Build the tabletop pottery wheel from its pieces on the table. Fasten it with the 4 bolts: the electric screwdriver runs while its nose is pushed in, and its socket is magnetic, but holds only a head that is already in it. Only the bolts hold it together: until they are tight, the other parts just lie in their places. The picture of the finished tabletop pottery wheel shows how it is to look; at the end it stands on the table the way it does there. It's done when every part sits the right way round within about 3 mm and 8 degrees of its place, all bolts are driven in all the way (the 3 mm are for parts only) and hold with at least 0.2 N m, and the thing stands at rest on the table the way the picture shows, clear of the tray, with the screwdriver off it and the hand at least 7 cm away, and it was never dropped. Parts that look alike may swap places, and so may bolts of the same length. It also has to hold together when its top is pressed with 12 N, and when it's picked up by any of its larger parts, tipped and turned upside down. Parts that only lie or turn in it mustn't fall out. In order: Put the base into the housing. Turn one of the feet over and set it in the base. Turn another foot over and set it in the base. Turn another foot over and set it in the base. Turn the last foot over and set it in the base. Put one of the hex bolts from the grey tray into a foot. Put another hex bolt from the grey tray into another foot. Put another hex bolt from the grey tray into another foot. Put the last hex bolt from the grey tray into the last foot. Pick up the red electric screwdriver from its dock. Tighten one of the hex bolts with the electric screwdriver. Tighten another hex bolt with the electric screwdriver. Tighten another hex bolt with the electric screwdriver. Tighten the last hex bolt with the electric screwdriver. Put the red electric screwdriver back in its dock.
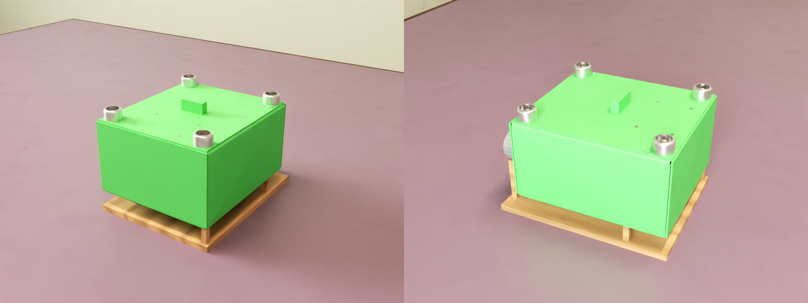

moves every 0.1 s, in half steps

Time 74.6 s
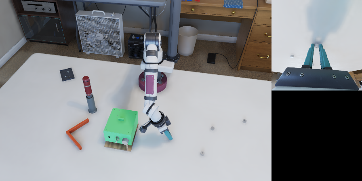C543 R534754441535593511475498597017

R500500500494502536500
R500500500493502538500
R500500500493502538500
R500502500494504536500
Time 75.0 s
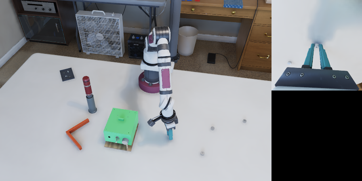C543 R533754441508600505477497597017

R500500500494504536500
R499498502493504538500
R499498502493504538500
R500498500492504535500
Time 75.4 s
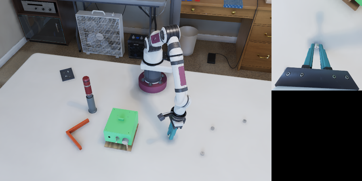C543 R533753441481598500481496598017

R500498500492504535500
R501496498493502538500
R500498500493502538500
R500498500491504537500
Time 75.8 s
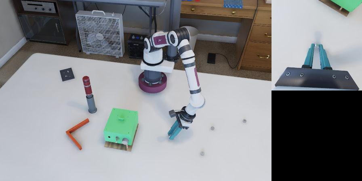C543 R533753440455589495484497599017

R500500500493504538500
R500500500494504536500
R502500501492502535500
R500500503491502537500
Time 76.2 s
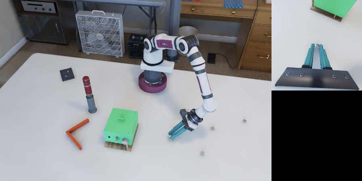C543 R534752440433573492487499599017

R499502502492502535500
R500504500493502531500
R500508500495502522500
R500512500498502512500
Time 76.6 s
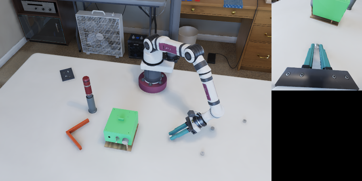C543 R534753440419558490489501599017

R500510500
hold
R500500500500500500500
R500500500
hold
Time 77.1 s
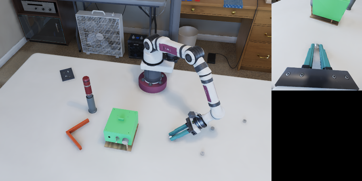C543 R534754440419558491489501599017

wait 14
R500500500500500500515
R500500500500500500508
hold
hold
hold
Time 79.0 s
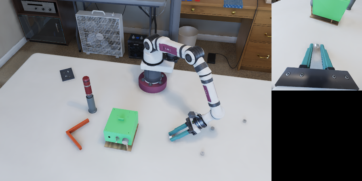C543 R534754440419558491489501599025

R500498500501500496500
R499494502502500488500
R497494500502500478500
R498496499502500468500
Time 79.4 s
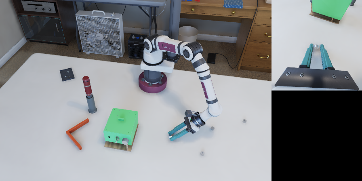C543 R533754441426567491489501599025

R498498499503500464500
R498500499504500463500
R498502499506500464500
R498502499504500463500
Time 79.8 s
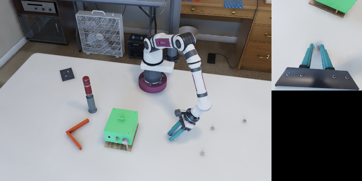C543 R533754440447585494489500599025

R498502499503502464500
R500502500503502464500
R499502502504500463500
R498502499504500463500
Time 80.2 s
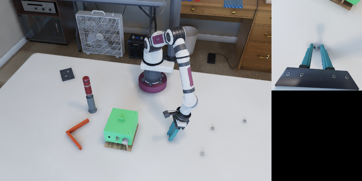C543 R533755441472596497489501599025

R498500499505500465500
R500502500505500465500
R500502500503500464500
R500502500504500463500
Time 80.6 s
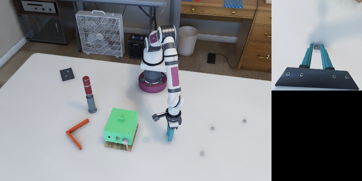C543 R533755441498600500489500599025

R500500500504500463500
R500498500503500464500
R500498500502500466500
R500500500502500468500
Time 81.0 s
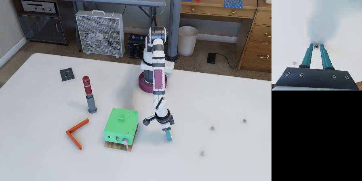C543 R533755441522598502490500599025

R500502497502500476500
R501504498501500486500
R500504500501500493500
R500502500
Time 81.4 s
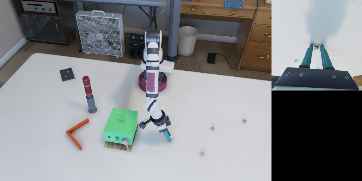C543 R533756440534594503490500599025

hold
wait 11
R500500500500500500488
hold
hold
